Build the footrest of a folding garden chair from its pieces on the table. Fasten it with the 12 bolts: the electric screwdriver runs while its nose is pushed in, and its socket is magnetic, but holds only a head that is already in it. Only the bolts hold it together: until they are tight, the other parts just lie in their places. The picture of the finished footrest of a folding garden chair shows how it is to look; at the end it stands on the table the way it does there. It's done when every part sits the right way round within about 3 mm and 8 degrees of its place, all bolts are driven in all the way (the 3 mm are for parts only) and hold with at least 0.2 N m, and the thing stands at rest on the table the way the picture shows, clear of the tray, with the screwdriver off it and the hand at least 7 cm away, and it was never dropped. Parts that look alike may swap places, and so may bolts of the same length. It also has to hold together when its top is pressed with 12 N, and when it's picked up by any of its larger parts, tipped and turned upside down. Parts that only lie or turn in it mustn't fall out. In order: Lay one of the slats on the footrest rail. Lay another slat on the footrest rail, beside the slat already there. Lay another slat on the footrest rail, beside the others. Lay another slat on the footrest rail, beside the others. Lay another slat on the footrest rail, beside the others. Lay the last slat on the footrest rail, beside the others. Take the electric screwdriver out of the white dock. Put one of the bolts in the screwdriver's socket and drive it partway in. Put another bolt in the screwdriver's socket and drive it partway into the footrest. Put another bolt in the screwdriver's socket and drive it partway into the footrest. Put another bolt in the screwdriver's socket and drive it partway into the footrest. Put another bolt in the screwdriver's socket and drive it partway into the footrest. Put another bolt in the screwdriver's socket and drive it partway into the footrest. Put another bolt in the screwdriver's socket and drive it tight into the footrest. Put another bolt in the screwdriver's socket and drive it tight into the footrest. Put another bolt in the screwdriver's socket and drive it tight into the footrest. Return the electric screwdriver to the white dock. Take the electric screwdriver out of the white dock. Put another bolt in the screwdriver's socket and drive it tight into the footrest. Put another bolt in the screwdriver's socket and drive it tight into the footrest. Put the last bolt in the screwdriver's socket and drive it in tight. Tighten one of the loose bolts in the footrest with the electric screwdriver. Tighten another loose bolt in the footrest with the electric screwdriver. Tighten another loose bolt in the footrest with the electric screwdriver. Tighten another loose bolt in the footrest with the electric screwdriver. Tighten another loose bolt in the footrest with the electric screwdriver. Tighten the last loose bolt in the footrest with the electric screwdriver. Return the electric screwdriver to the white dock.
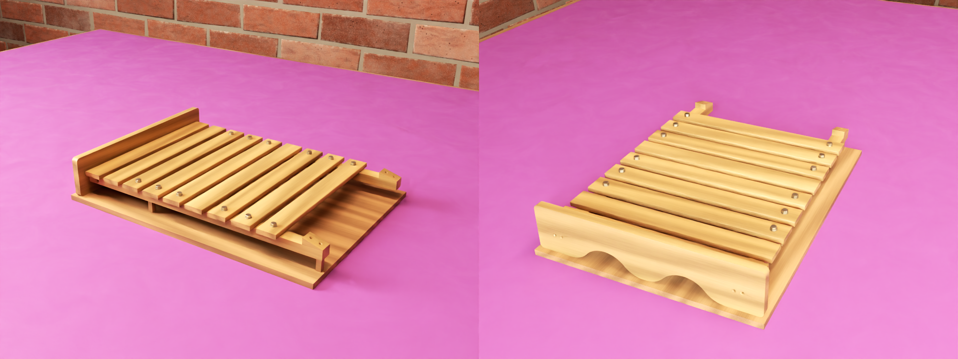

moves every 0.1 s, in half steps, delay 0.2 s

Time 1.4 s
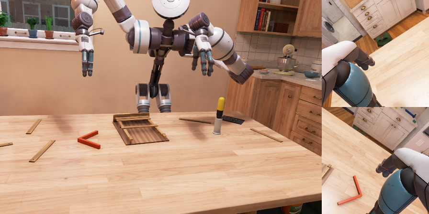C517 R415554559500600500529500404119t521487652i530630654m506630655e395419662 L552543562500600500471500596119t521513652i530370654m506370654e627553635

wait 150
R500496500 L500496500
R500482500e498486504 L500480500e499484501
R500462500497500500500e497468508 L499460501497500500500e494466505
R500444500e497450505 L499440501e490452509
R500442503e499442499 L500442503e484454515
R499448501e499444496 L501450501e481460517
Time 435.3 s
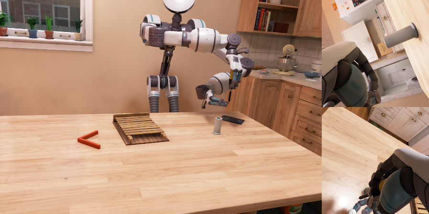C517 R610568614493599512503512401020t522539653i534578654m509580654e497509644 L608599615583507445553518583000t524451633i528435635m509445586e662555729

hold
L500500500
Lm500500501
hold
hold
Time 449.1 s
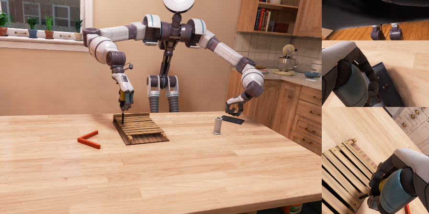C517 R459600570487599507558513420020t522539653i534578654m509580654e389520680 L632628653509598515584500446000t524450633i528435635m509445588e665553732

R503502497
hold
R501500499
R499500501499498499500
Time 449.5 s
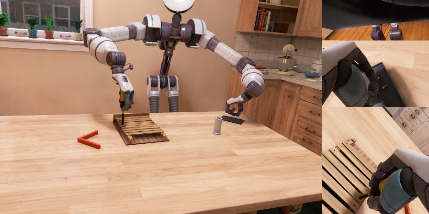C517 R459600570487599507558513420020t522539653i534578654m509580654e389520680 L632628653509598515584500446000t524450633i528435635m509445588e665553731

R497500503
R497500505
hold
R498500504
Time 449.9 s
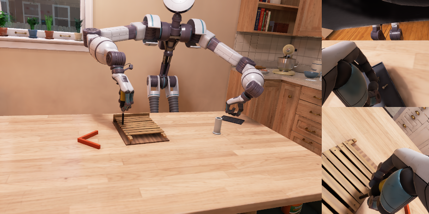C517 R459600570488599506559512420020t522539653i534578654m509580654e389520680 L632628653509598515584500446000t524450633i528435635m509445588e665553732

R498500504
hold
Rt501523492
hold
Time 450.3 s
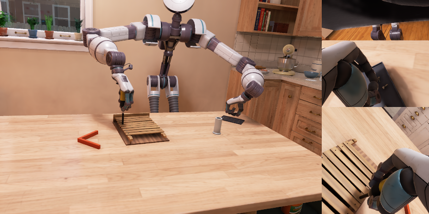C517 R459600571488599505559511420020t522539653i534578654m509580654e388520681 L632628653509598515584500446000t524450633i528435635m509445588e665553732

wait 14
R501502499
R502502496
R502504496
R503506497
